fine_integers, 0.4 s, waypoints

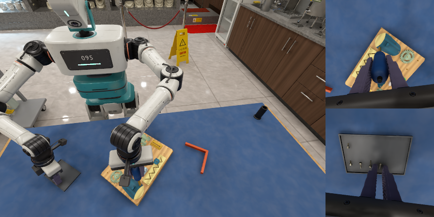R 513 -207 17, 15 -14 -98, 68 73 0, 12. L 593 181 182, 0 0 -100, 2 -100 0, 32. Base. Camera 801 238 768, -67 12 -73, 15 99 2
51317,-20701,1729,10837,27409,-1141,1247,59272,18127,18216,31380,283,8,3224,0,0,0

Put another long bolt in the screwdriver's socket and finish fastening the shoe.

51135,-20592,1725,11032,27888,-790,488,59184,18085,18313,31389,282,6,2259,-4,0,-3
